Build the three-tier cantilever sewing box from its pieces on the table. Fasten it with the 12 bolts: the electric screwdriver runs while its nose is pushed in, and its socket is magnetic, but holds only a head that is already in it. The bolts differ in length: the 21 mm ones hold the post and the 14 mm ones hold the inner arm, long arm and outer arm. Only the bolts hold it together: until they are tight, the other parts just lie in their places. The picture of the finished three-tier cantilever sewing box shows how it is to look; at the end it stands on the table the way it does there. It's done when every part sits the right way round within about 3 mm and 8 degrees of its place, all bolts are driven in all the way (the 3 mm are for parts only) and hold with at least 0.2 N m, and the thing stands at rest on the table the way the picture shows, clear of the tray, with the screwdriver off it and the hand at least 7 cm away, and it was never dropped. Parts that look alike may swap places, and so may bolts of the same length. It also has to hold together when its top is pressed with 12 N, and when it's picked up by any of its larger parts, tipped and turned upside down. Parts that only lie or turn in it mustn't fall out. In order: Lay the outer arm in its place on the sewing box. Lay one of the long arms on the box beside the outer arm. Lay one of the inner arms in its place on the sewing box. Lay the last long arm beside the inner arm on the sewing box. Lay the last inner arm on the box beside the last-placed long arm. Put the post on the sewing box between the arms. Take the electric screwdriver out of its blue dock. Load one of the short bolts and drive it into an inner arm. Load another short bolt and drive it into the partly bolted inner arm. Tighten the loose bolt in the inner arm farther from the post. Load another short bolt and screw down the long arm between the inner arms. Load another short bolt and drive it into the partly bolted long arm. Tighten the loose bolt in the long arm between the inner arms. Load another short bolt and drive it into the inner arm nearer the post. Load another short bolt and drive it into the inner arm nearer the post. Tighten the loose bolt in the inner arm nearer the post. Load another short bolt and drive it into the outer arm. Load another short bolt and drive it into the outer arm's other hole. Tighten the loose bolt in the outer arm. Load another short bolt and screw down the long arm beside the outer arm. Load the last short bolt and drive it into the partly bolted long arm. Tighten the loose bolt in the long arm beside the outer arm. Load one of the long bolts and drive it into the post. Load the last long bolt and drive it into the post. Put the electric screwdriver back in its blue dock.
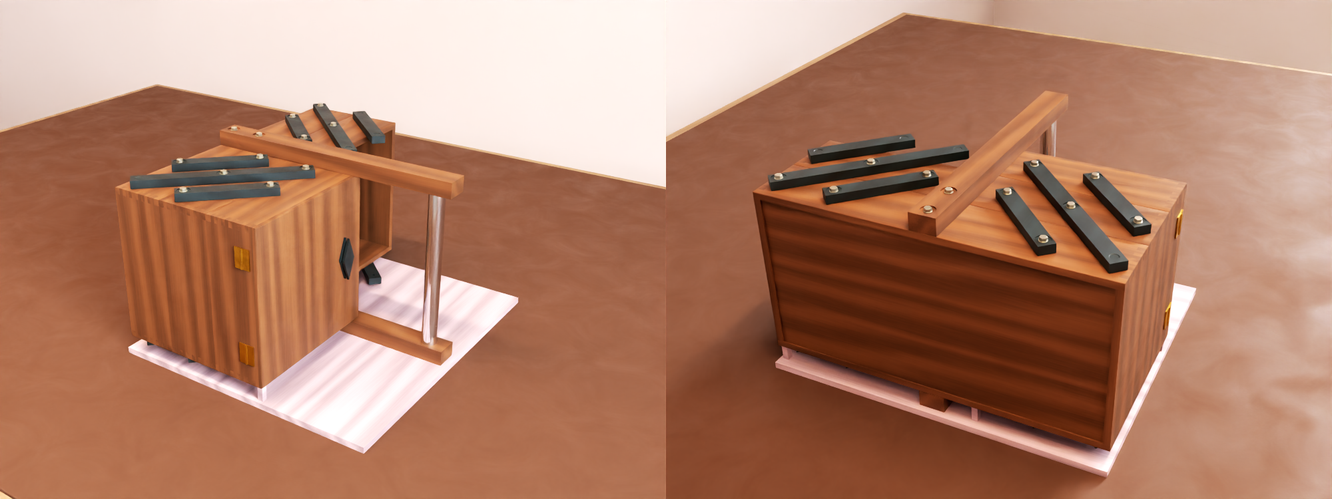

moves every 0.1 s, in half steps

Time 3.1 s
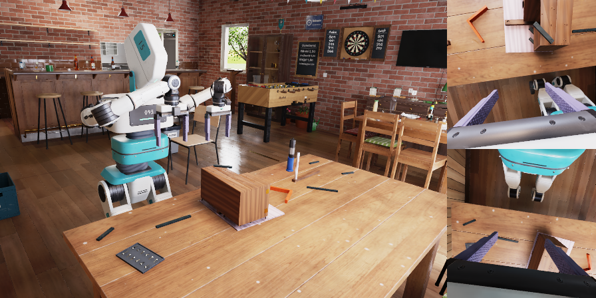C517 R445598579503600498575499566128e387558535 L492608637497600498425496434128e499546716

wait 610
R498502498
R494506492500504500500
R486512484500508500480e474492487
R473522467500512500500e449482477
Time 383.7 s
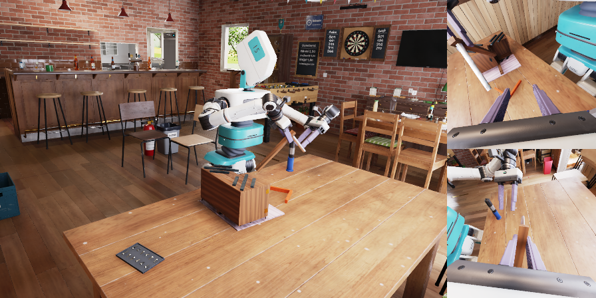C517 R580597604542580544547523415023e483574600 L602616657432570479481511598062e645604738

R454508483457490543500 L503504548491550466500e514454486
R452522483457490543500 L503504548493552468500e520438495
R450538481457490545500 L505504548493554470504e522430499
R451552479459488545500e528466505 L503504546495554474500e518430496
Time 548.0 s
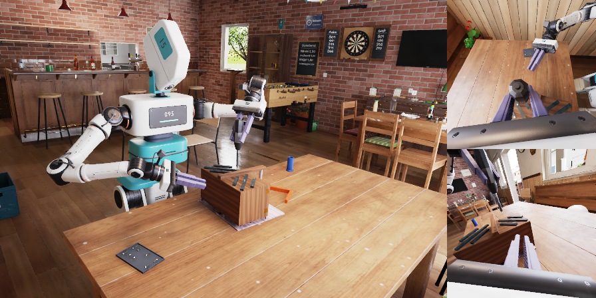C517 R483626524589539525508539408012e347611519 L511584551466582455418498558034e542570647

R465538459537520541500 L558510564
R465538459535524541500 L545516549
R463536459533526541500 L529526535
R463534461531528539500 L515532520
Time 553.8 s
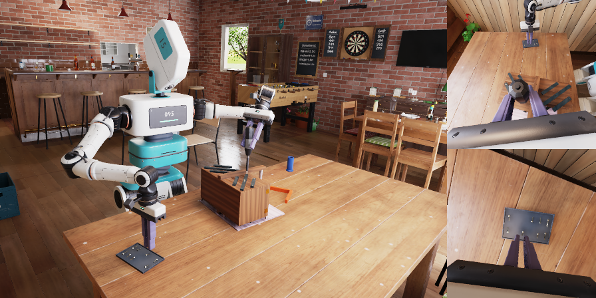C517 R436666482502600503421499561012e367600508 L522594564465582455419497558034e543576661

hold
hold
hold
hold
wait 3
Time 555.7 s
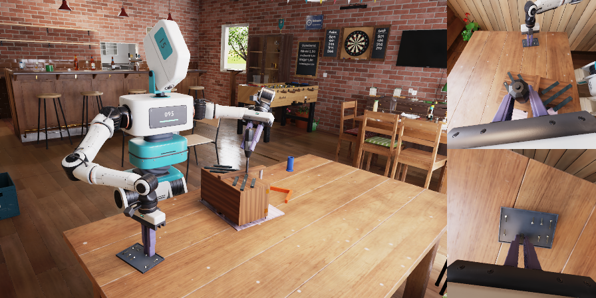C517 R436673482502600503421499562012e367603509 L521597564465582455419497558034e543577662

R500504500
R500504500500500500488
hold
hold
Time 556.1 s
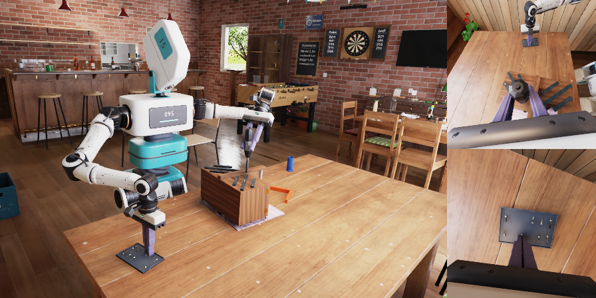C517 R436673482502600503421499562002e367603509 L521597564465582455419497558034e543577662

hold
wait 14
R500500500
R500492500 L500500500
R502478502502498498500 L500502500
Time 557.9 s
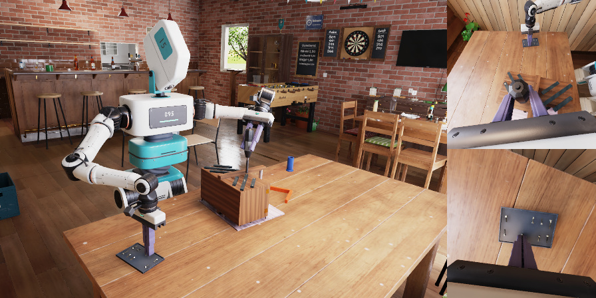C517 R436672482502600503421499562002e367602509 L521597564465582455419497558034e543577662

R502460502502496498500 L500504502
R506452506500492494500 L500506500
R516456514502482488500 L500508500
R521466521502474486500 L498506500
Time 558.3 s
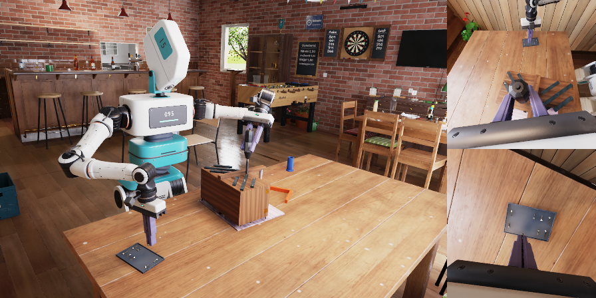C517 R438663484508600505416504553002e365600508 L521598564465582455419497558034e543577663

R523476523502470484500 L498508500
R523482525502468482500 L500508500
R525482525501468480500
R525482525499470480500
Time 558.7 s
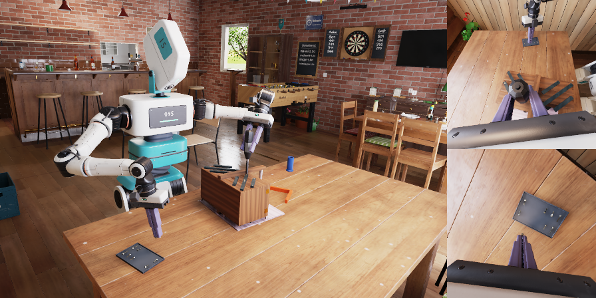C517 R443659489519598508407516532002e361599508 L521598564465582455419497558034e543578663

R525482523499470480500
R523482523499470480500 L500508500
R523482525499470480500
R525482525497470480500
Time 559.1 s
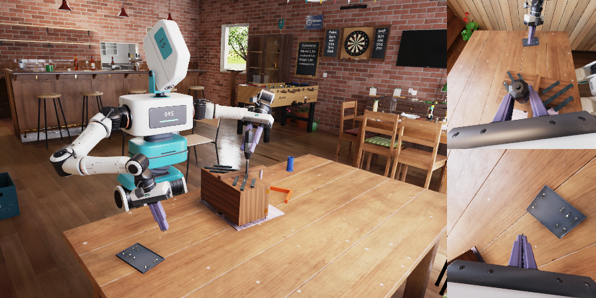C517 R448655494532594512405531510002e357599509 L521599564465582455419497558034e543578663

R525480523495470480500
R523480523493472480500
R523480523493472478500
R525482525493472478500
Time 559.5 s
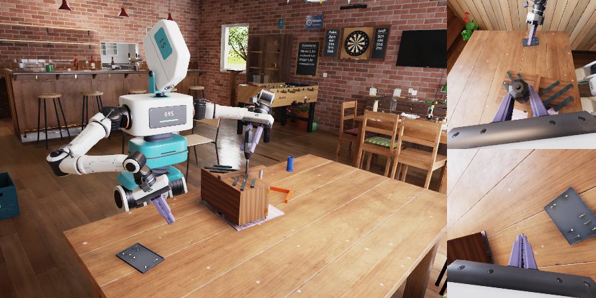C517 R454651499543589515412545487002e354599510 L521599564465582455418497558034e543578663

R525482525493472478500 L500508498
R523480523491474478500
R523480523489474478500
R523480523487474478500
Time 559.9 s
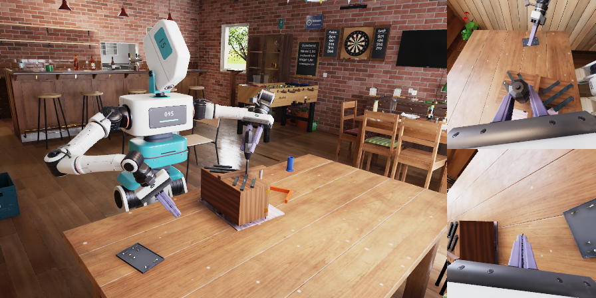C517 R460647504554582518425557466002e351600512 L521599564465582455418497558034e543578663

R523480525487474478500
R523480523487476478500 L498508500
R523480523487476478500
R523478523487478478500
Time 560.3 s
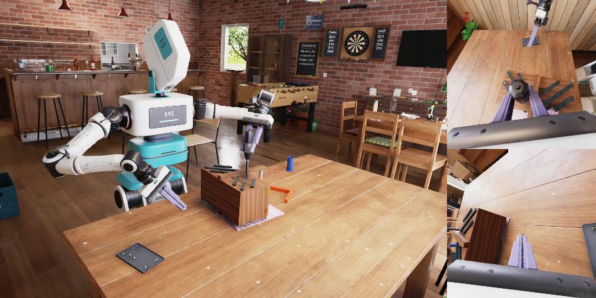C517 R465642508564574521443563447002e349601513 L521599564465582455418497558034e543578663

R523480525485478478500
R523480523483478476500
R523478523483480476500 L500508500
R521478523483482476500
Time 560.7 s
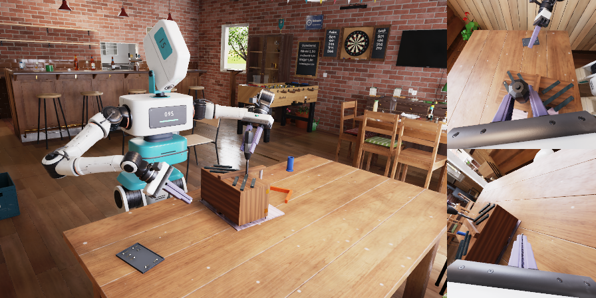C517 R470637513573565522464564432002e347603514 L521599564465582455418497558034e543578663

R521480523483482478500
R521480523483482478500
R523480523481482475500
R523480523481484475500
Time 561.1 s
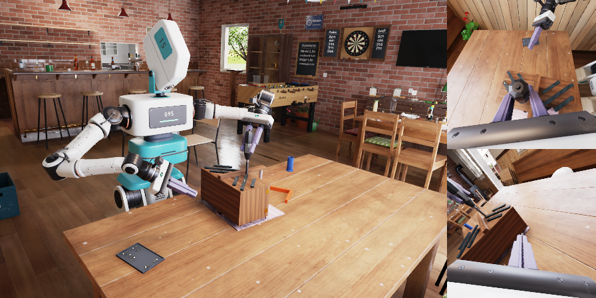C517 R476633518580554524485557419002e346606516 L521599564465582455418497558034e543578663

R521480523481486475500 L500508500
R519478521479486475500
R519478521479486477500
R521480523481488477500
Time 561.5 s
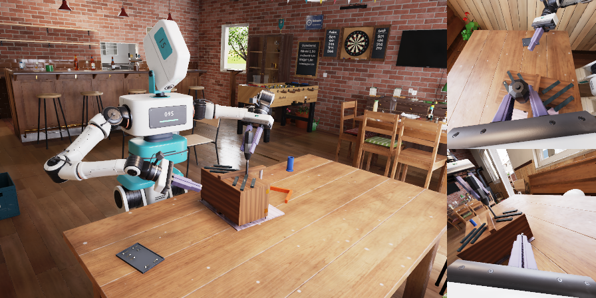C517 R480627523587543525503545411002e346609518 L521599564465582455418497558034e543578663

R521480523481490475500 L500508500
R519480521479490475500
R519480521479490477500
R519480521479492477500 L500508498
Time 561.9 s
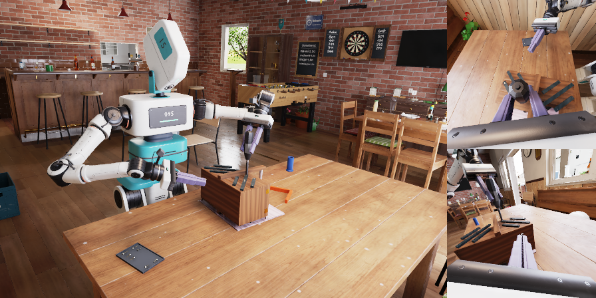C517 R485622528591532526517528406002e348614520 L521599564465582455418497558034e543578663

R520480519479494477500
R517480520479494477500 L500508500
R517480520479494477500
R518482518481494479500
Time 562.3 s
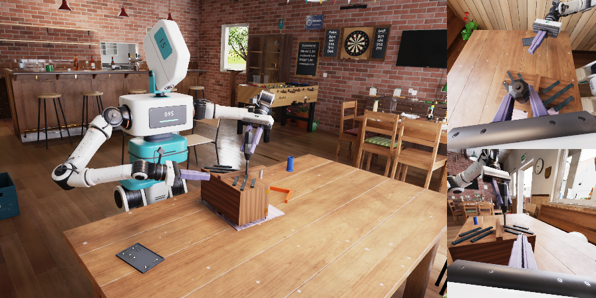C517 R489617532595520526524509403002e350619523 L521600564465582455418497558034e543578663

R514486514484496484500
R508492508490498488500 L500508500
R504496504
L500510500
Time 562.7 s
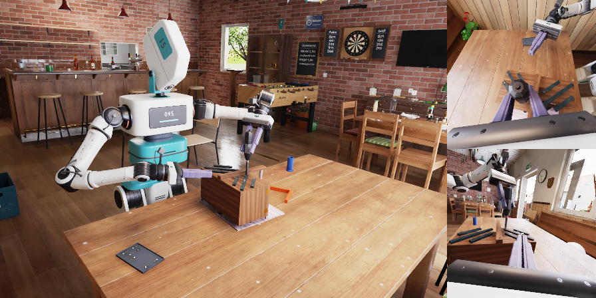C517 R490616534596514526526501403002e351622525 L521600564465582455418497558034e543578663

hold
hold
hold
hold
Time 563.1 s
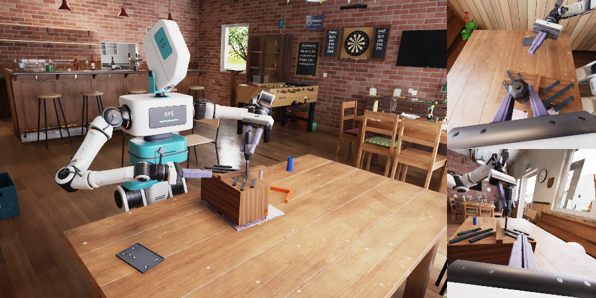C517 R490616534595514526526501403002e351622525 L521600564465582455418497558034e543578663

hold
hold
hold
L500510498
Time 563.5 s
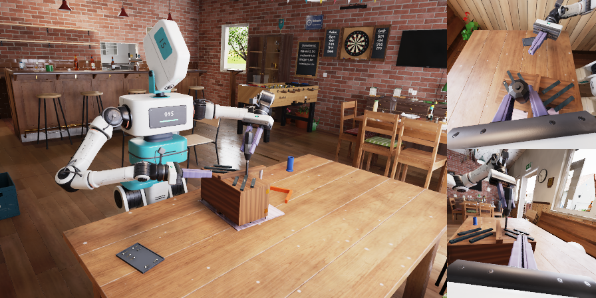C517 R490616534595515526526501403002e351622525 L521600564465582455418497558034e543578663

hold
hold
hold
hold
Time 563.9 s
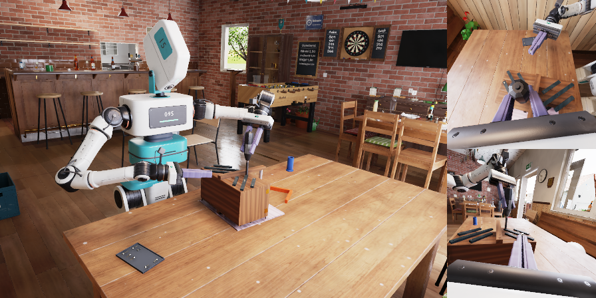C517 R490616534595515526526501403002e351622525 L521600564465582455418497558034e543578663

hold
hold
hold
hold
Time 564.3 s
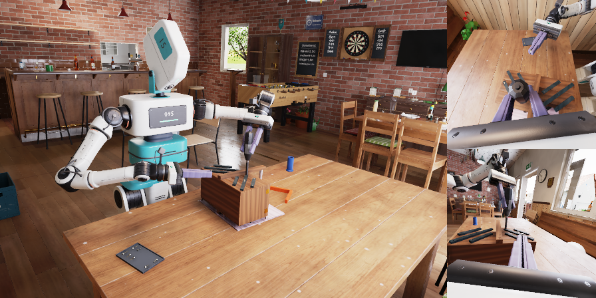C517 R490616534595515526526501403002e351622525 L521600564465582455418497558034e543578663

hold
hold
Re506518514 Le498530488
hold
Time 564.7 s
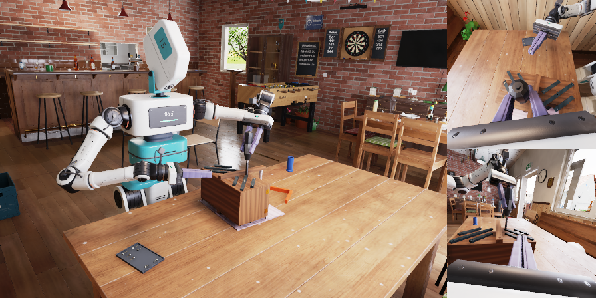C517 R490616534595515526526501404002e352624526 L521600564465582455419497558034e543580662

R502502500500500500500 L500508500
L500502500
L500494500
L500484498
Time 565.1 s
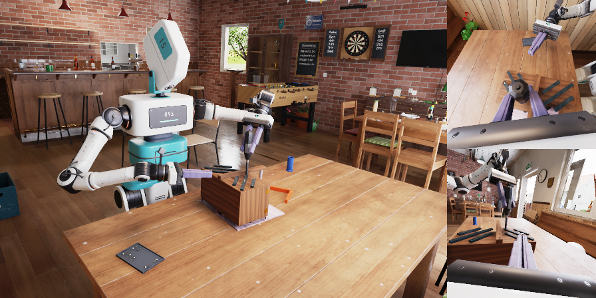C517 R491616534595515526526501403002e352625527 L521599564465582455419497558034e543581661

L498476488
L493466476
L489476458
L488488440
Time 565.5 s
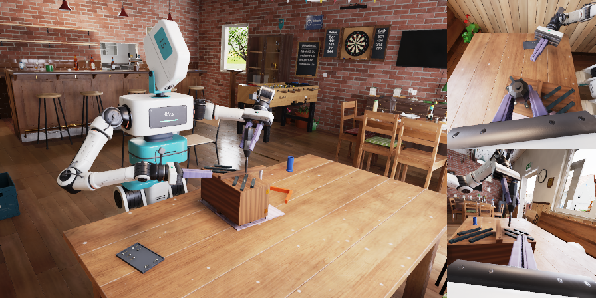C517 R491616534595515526526501403002e352625527 L520594557465582456419496558034e543579654

L488498436
L488502442
L491508462
L497510480
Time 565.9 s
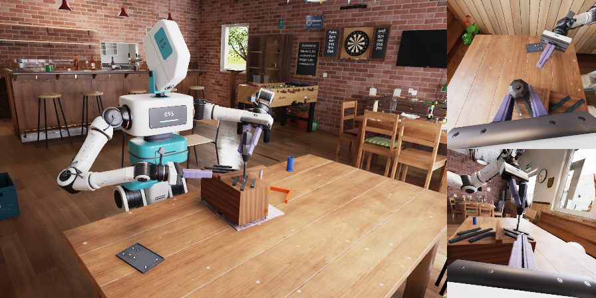C517 R491616534595515526526501403002e352625527 L518596546465582456419496558034e541578643

L500510494
L500508500
L500508500
L500506500
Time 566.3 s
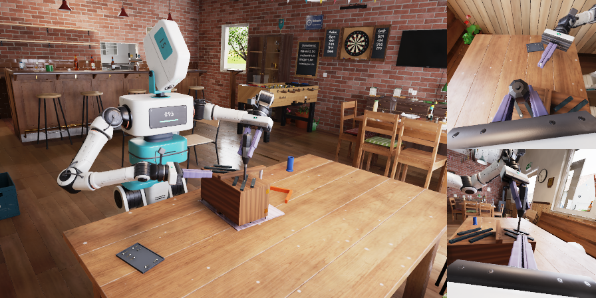C517 R491616534595515526526501403002e352625527 L518598545465582455419497558034e541579643

L498504502
L500504502
L500506500
L500508500
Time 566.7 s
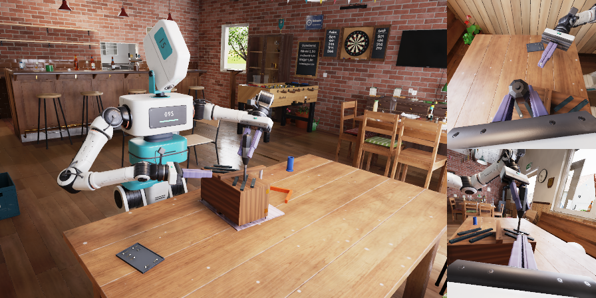C517 R490616534595514526526501403002e352625527 L518599546465582455419497558034e541580644

L498510500
L498510500
hold
hold
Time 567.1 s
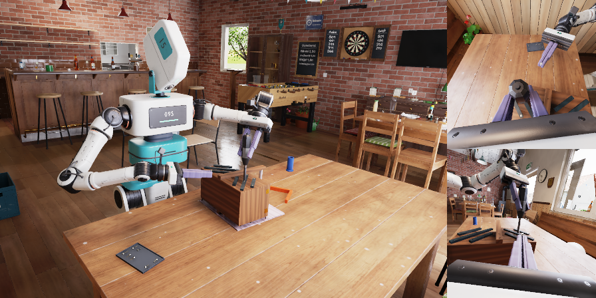C517 R490616534595514526526501403002e352625527 L518599546465582455418497558034e541580644

L500508500
hold
hold
L500510500
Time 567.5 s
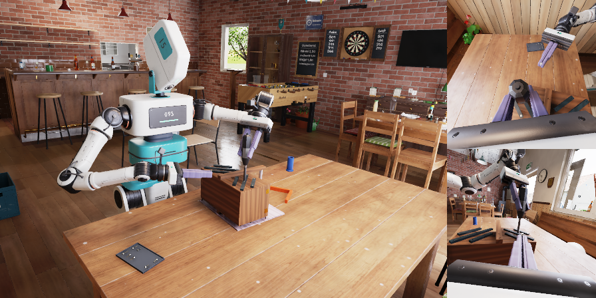C517 R490616534595514526526501403002e352625527 L518599546465582455418497558034e541580644

hold
hold
hold
hold
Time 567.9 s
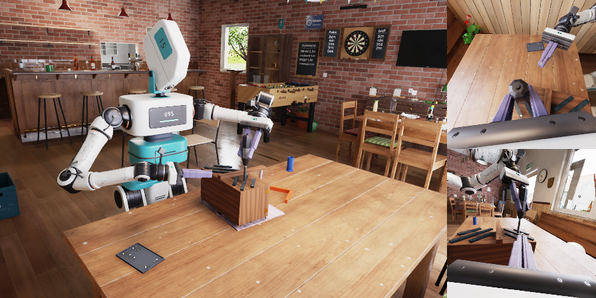C517 R490616534595514526526501403002e352625527 L518599546465582455418497558034e541580644

hold
hold
hold
L498510500
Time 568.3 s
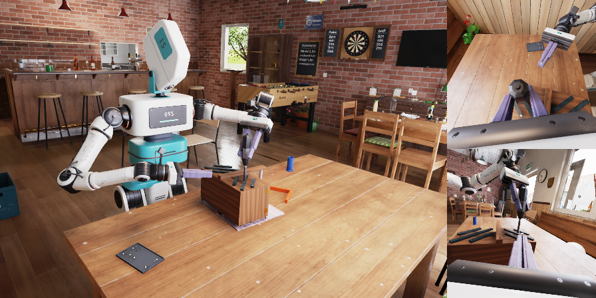C517 R490616534595514526526501403002e352625527 L518599546465582455418497558034e541580644

hold
hold
hold
hold
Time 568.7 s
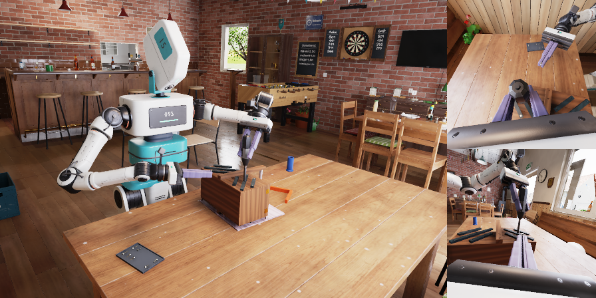C517 R490616534595514526526501403002e352625527 L518600546465582455418497558034e541580644

hold
L500510500
hold
hold
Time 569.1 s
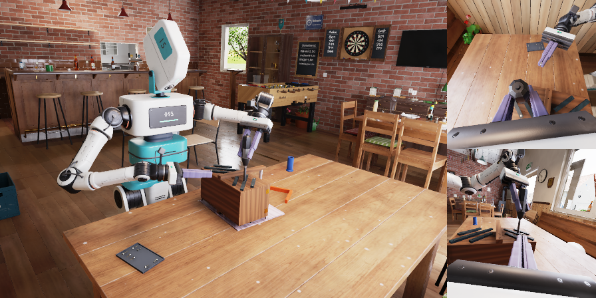C517 R490616534595514526526501403002e352625527 L518600546465582455418497558034e541580644

hold
hold
hold
hold
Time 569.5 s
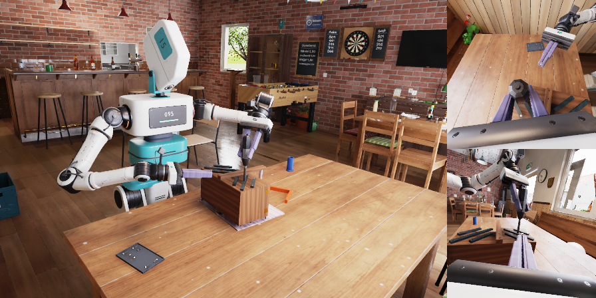C517 R490616534595514526526501403002e352625527 L518600546465582455418497558034e541580644

L500510500
hold
hold
hold
